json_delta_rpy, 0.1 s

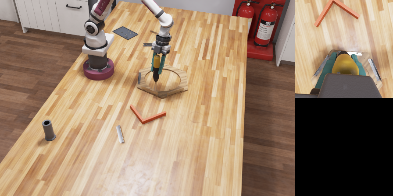R 352 -113 160, -9 -28 -96, -95 31 0, 31. Camera 603 -1361 1107, -17 73 -66, 97 25 2

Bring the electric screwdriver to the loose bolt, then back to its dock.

{"arm": {"position": {"x": -0.1, "y": -0.8, "z": 0.0}, "rotation": {"roll": 0.4, "pitch": -0.1, "yaw": 0.0}, "grip": 0.00}}
